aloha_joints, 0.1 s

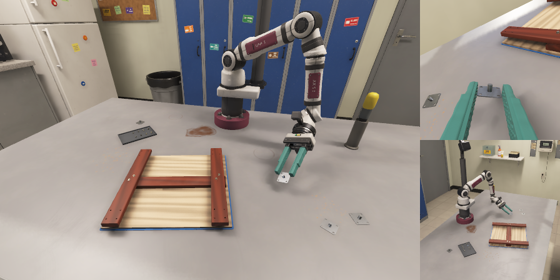R joints -61 60 109 -117 79 -10, 386 236 55, 87 -31 -38, -45 -81 -37, 33. Camera 867 158 434, -81 -26 -52, -29 96 -2
[-1.061, 1.042, 1.910, -2.049, 1.371, -0.170, 0.42]

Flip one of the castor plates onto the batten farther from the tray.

[-1.052, 1.068, 1.930, -2.112, 1.345, -0.354, 0.38]
